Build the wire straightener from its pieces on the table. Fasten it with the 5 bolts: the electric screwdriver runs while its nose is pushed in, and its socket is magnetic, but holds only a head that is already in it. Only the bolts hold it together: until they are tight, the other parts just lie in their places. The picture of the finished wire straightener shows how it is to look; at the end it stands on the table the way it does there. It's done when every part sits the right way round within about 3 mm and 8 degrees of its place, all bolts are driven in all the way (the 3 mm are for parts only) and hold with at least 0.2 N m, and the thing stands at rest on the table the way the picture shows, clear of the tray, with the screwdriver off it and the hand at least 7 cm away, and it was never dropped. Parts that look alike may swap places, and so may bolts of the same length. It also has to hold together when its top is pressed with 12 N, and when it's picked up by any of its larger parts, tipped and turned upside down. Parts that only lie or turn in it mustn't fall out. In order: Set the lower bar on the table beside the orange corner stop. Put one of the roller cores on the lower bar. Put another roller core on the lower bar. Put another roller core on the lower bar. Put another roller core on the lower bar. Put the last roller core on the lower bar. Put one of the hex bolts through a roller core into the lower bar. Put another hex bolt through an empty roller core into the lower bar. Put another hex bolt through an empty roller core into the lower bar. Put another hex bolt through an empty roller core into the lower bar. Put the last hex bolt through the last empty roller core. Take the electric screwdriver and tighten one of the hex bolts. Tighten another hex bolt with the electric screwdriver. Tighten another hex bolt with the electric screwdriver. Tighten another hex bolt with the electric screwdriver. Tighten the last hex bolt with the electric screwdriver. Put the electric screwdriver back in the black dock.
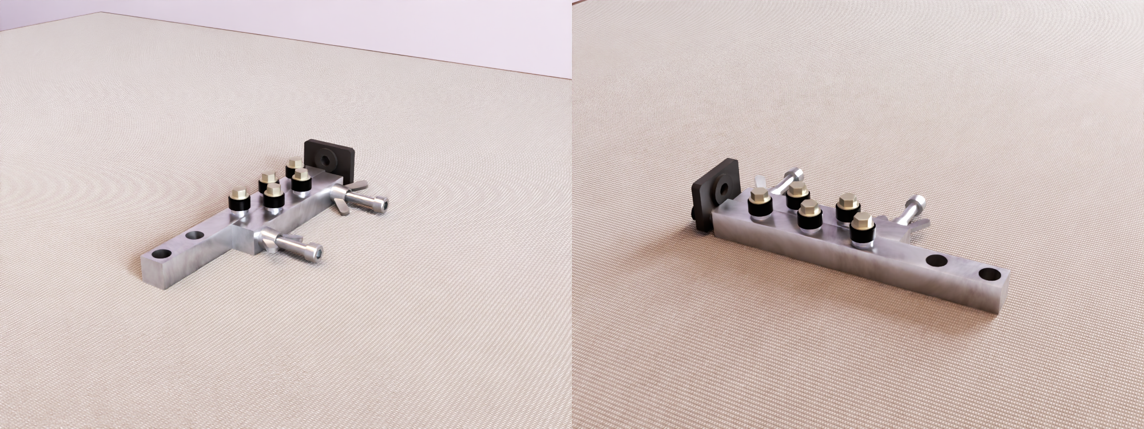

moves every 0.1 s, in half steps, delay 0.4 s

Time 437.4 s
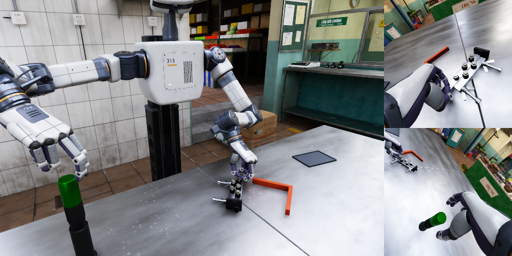C520 R435558352502600504595499467074t515503624i523591625m507592625r490540566l479539560e377524427 L541615426483596478424502565000t517459604i520447606m507455563r490457556l478459551e571587523

R504554495t499481501i501506500m500506502r500500502l500500502
R505556497500500500500t497471503i501513501m501510503l500500502
R504548495t497469501i501514500m500511502 L501534502
Rt499491500i500504500m500503500r499500502l500500501
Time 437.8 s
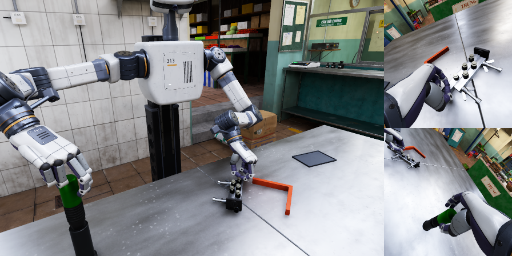C520 R435570352502600504595499467030t517531622i523575625m506577623r490540563l479539557e376526428 L541615426483596478424502565000t517459604i520447606m507455563r490457556l478459551e571587523

R503504496t500502500
hold
Ri500499500m500499500r500500501
Rt501502500
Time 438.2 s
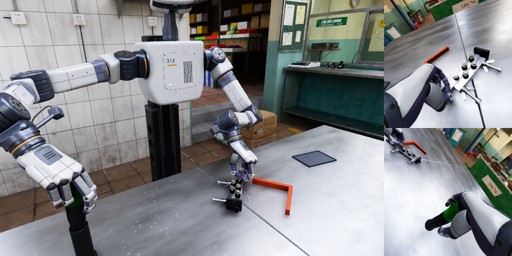C520 R436579352503600504594498467069t514503624i524587625m506587626r490540565l479539559e376528428 L541615426483596478424502565000t517459604i520447606m507455563r490457556l478459551e571587523

R503506494
R503508494501500502500
R503508494
R504508495r500500499
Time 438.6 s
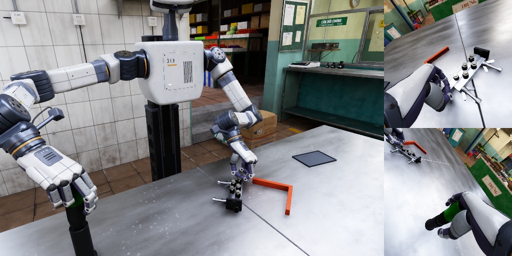C520 R435579352503600504594498467063t515507625i524586626m506586626r490540566l479539559e376528428 L541615426483596478424502565000t517459604i520447606m507455563r490457556l478459551e571587523

R503510496
R503512496
R503512496
R504512498
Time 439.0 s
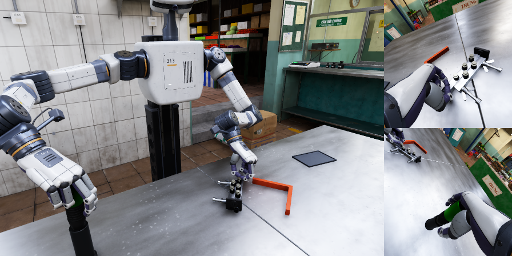C520 R436579352502600504594499467062t515508624i524585626m506586626r490540567l479539559e377528428 L541615426483596478424502565000t517459604i520447606m507455563r490457556l478459551e571587523

R503502496
R502502495
R502504495
hold
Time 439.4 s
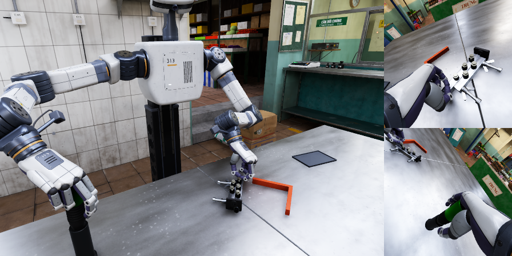C520 R436580352503600504594499467062t515508624i524585626m506586626r490540566l479539559e377529428 L541615426483596478424502565000t518459604i520447606m507455563r490457556l478459551e571587523

hold
hold
Rt500509500i500491500m500495500
Rt500510500i500490500
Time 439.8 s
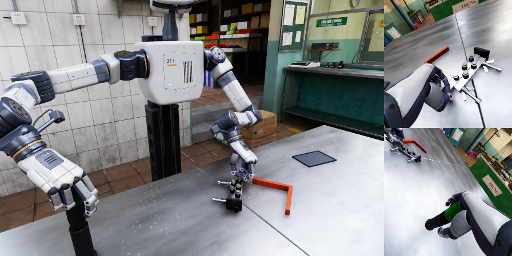C520 R436580352502600504594499467062t515508624i524585626m506586626r490540566l479539559e377529428 L541615426483596478424502565000t518459604i520447606m507455563r490457556l478459551e571587523

Rt500504500i500495500m500495500
Rt500503500i500497500m500495500
Rt500498500i500499500m500498500
Rt500506499i500496499m500497499
Rt501516497i499491498m500493498r500500497l500500498
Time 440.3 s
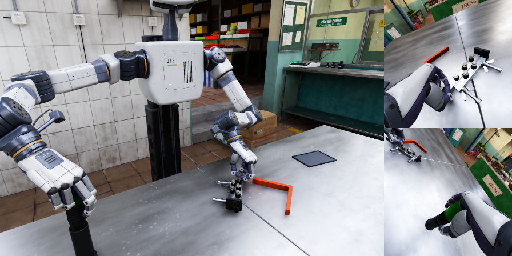C520 R436580352502600504594499467047t515516625i524577626m506581626r490540566l479539559e377529428 L541615426483596478424502565000t518459604i520447606m507455563r490457556l478459551e571587523

Rt501521495i499489498m500490497
Rt499496501i500503501m500500501r500500501l500500501
Rt499491502i501507502
Rt499490501m500503501
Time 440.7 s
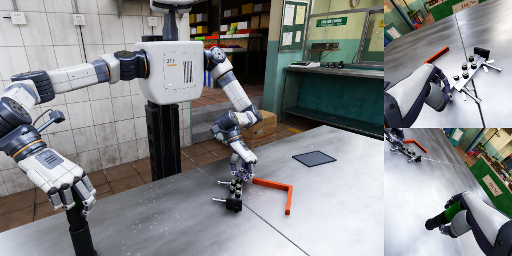C520 R436580352502600504594499467036t516522624i524572625m506575625r490540565l479539559e377529428 L541615426483596478424502565000t518459604i520447606m507455563r490457556l478459551e571587523

Rt500496500i500504500
Ri500500499
Rt500502500i500497499m500499500
Rt500506500i500495500m500495500
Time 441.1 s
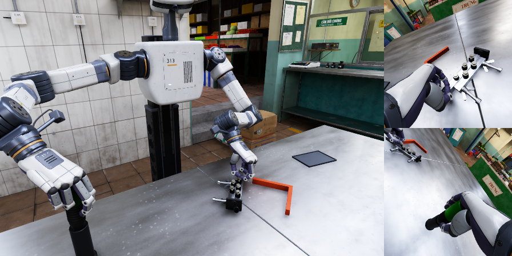C520 R436580352502600504594499467042t515518625i524576626m506575625r490540566l479539560e377529428 L541615426483596478424502565000t518459604i520447606m507455563r490457556l478459551e571587523

R502506495t500506500i500494500m500494500
Rt500511500i500488500m500488500
Rt500502500i500499500m500499500
Rt501509498i499498499m500496498r500501498l500500498
Rt502519494i498495498m500492496r500500497
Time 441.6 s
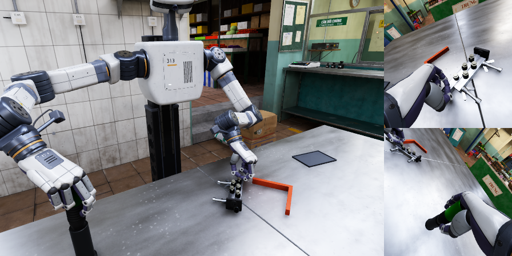C520 R436580352502600504594499467038t515521624i524573625m506573625r490540566l479539560e377529428 L541615426483596478424502565000t518459604i520447606m507455563r490457556l478459551e571587523

Rt502523492i498490497m499488495l501500497
Rr500500497
Rt502524492i499487497m499484495r500500497l501501498
Rr500500497l501500498
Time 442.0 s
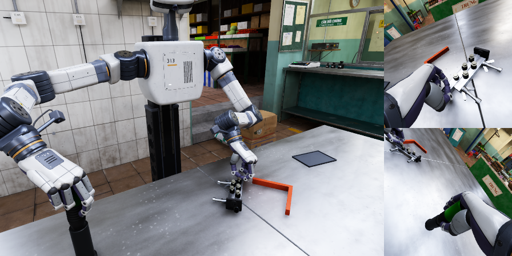C520 R436580352502600504594499467030t515525624i524569625m506572625r490541565l479539559e377529428 L541615426483596478424502565000t518459604i520447606m507455563r490457556l478459551e571587523

Rt501524492m500485495r500500497l500500498
Rl500500498
Rr500501497l500500498
Ri498489497l500501498
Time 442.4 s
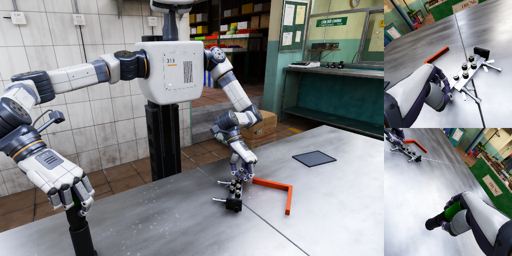C520 R436580352502600504595499467028t516526624i524568625m505571625r490540562l479540556e377529428 L541615426483596478424502565000t518459604i520447606m507455563r490457556l478459551e571587523

Rr500501498l500501498
Rr500501498
Rl500501499
Rr500501499
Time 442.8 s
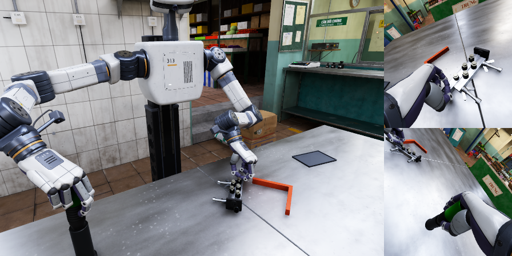C520 R436580352502600504594499467028t515526624i524568625m506571625r490541558l479540552e377529428 L541615426483596478424502565000t518459604i520447606m507455563r490457556l478459551e571587523

Rr500502499
hold
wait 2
Rt501524492
hold
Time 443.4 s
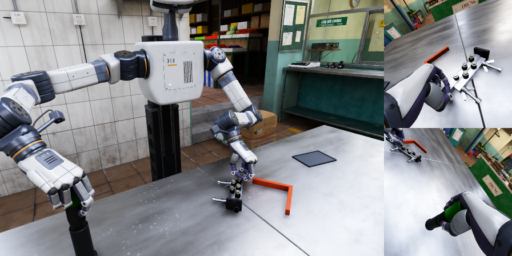C520 R436580352502600504594499467028t515526624i524568625m506571625r490543556l478542551e377529428 L541615426483596478424502565000t518459604i520447606m507455563r490457556l478459551e571587523

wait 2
Rm500486495
hold
Rt500524492
hold
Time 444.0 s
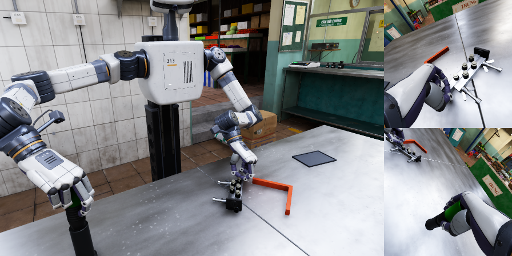C520 R436580352503600504594499467028t515526624i524568625m506571625r490543556l478542551e377529428 L541615426483596478424502565000t518459604i520447606m507455563r490457556l478459551e571587523

hold
hold
hold
hold
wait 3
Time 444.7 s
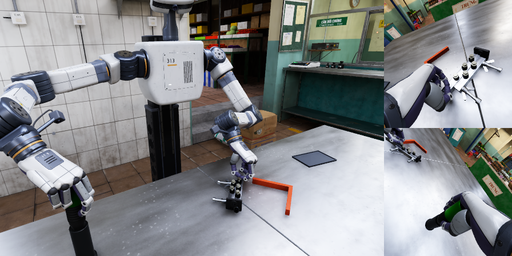C520 R436580352502600504594499467028t515526624i524568625m506571625r490543556l478542551e377529428 L541615426483596478424502565000t518459604i520447606m507455563r490457556l478459551e571587523

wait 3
R502496495
R504472495
R507444496
R507422496i499489497
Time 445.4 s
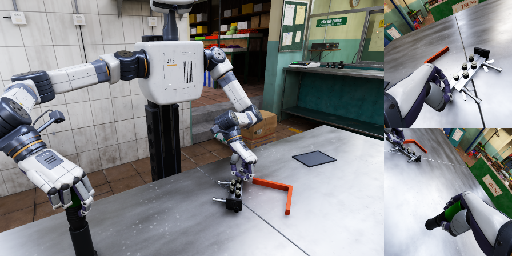C520 R436580352503600504594499467028t515526624i524568625m506571625r490543556l478542551e377529428 L541615426483596478424502565000t518459604i520447606m507455563r490457556l478459551e571587523

R504416495
R503412496
R506416499
R514426501
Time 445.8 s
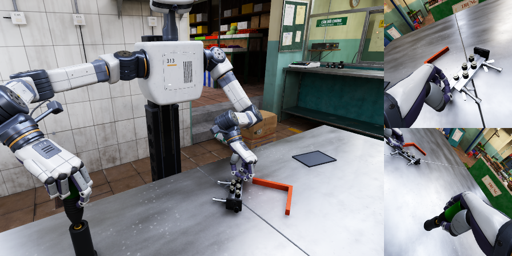C520 R436570352502600504594499467028t514526624i524567625m506571625r490543556l478542551e377526428 L541615426483596478424502565000t517459604i520447606m507455563r490457556l478459551e571587523

R530442509503498501500t502525492
R553456521
R573468528503498501500
R584476529503498501500
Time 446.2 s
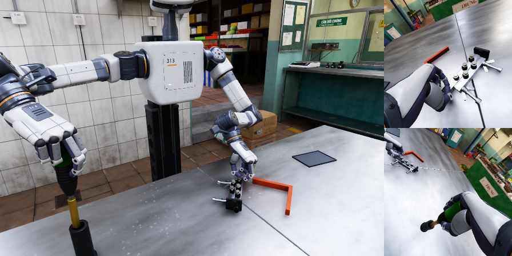C520 R437553353502600504594499467028t514526624i524567625m506571625r490543556l478542551e378523426 L541615426483596478424502565000t517459604i520447606m507455563r490457556l478459551e571587523

R589484529502496499500
R585494531502498499500t503525492
R584500532504498500500
R584500532
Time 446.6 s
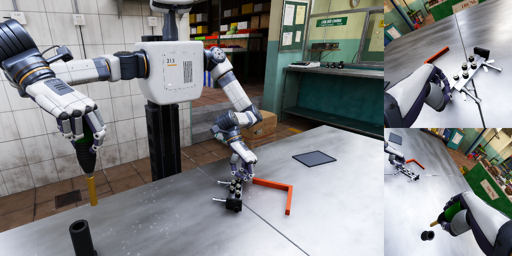C520 R450545359502600505595500469028t514526624i524567625m506571625r490543556l478542551e381522424 L541615426483596478424502565000t517459604i520447606m507455563r490457556l478459551e571587523

R583500530502498499500e529496482
R581500531502498499500
R582502532502498499500
R582504532503498501500
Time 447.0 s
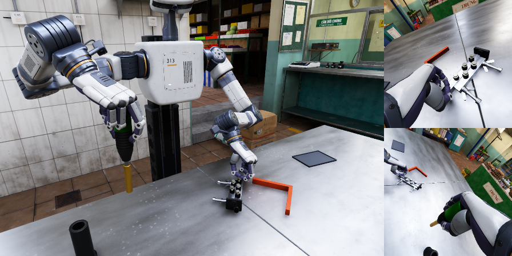C520 R468544366502600507595500470028t514526624i524567625m506571625r490543556l478542551e387522420 L541615426483596478424502565000t517459604i520447606m507455563r490457556l478459551e571587523

R575506529
R556504519e527494487
R540504514502498499500e512470493
R535504513e504436500
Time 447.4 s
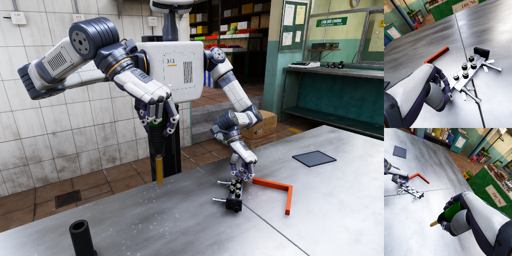C520 R485544374502600509596500472028t514526624i524567625m506571625r490543556l478542551e395522415 L541615426483596478424502565000t517459604i520447606m507455563r490457556l478459551e571587523

R534504511e504418503 Le495508507
R539506513e512412505
R550508516502500499500e529412507
R563504520502498499500e546408504 L501534502
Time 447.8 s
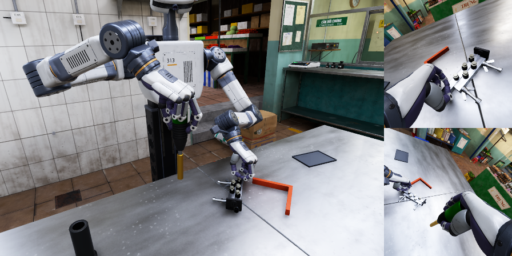C520 R494544379502600509596501473028t514526624i524567625m506571625r490543556l478542551e399515414 L541615426483596478424501565000t517459604i520447606m507455563r490457556l478459551e571585524

R571510525e562414505
R577514528t503525492e574422505 L501532502
R580520529503500501500e578438505
R580522529503498501500e583452505
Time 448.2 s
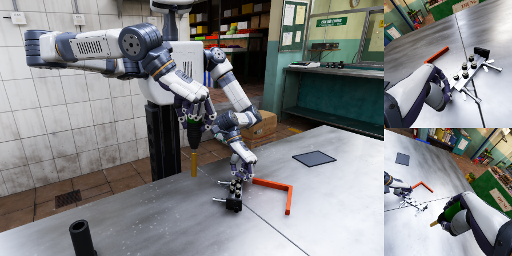C520 R504546383502599510596500474028t514526624i524567625m506571625r490543556l478542551e405497415 L541615426483596478424502565000t518458603i520448605m507455563r490457556l478459551e571587523

R577532528e582470503
R571544525502498499500e576486501
R558558518
R543570513e557512496
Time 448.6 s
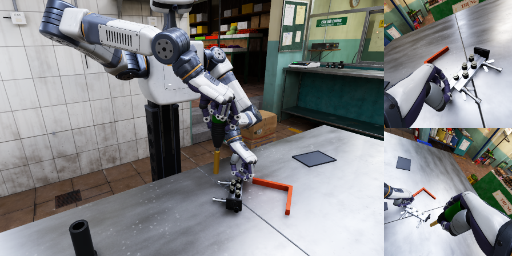C520 R521550391502599512597501475027t515526624i524567625m506571625r490543556l478542551e421483416 L541615426483596478424502565000t518458603i520448605m507455563r490457556l478459551e571587524

R523564505
R510550501
R502530499
hold
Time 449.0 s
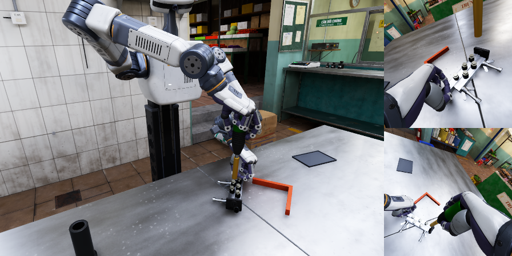C520 R533561396502599512597501476027t515526624i524567625m506571625r490543556l478542551e436483415 L541615426483596478424502565000t518458603i520448605m507455563r490457556l478459551e571587523

hold
hold
hold
hold
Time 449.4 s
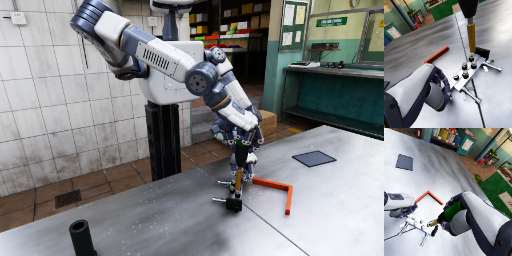C520 R534568397502599512597501476027t515527624i524567625m506571625r490543556l478542551e438485414 L541615426483596478424502565000t518458603i520448605m507455563r490457556l478459551e571587523

Rt503524492
hold
hold
hold
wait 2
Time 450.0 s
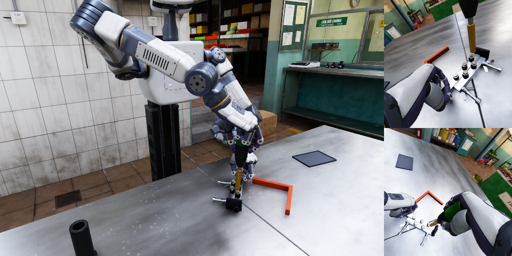C520 R534568397502599512597501476027t515526624i524567625m506571625r490543556l478542551e438485414 L541615426483596478424502565000t518458603i520448605m507455563r490457556l478459551e571587523

hold
hold
hold
hold
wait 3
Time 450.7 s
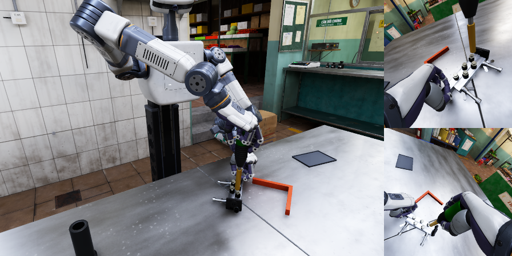C520 R534568397502599512597501476027t515526624i524567625m506571625r490543556l478542551e438485414 L541615426483596478424502565000t518458603i520448605m507455563r490457556l478459551e571587523

hold
hold
hold
hold
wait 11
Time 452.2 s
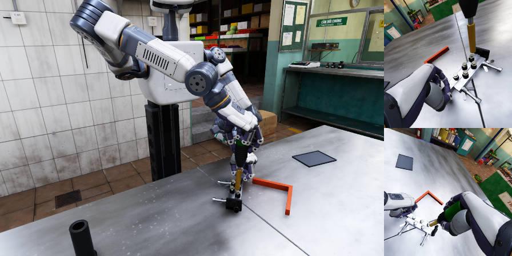C520 R534568397502599512597501476027t515526624i524567625m506571625r490543556l478542551e438485414 L541615426483596478424502565000t518458603i520448605m507455563r490457556l478459551e571587523

hold
hold
hold
hold
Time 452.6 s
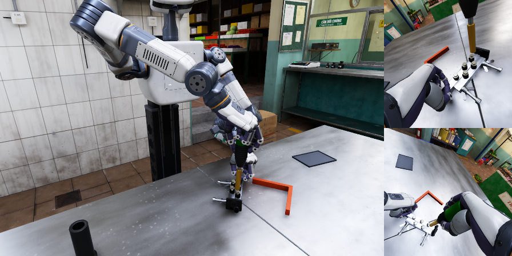C520 R534568397502599512597501476027t515526624i524567625m506571625r490543556l478542551e438485414 L541615426483596478424502565000t518458603i520448605m507455563r490457556l478459551e571587523

hold
hold
Rm500486496
hold
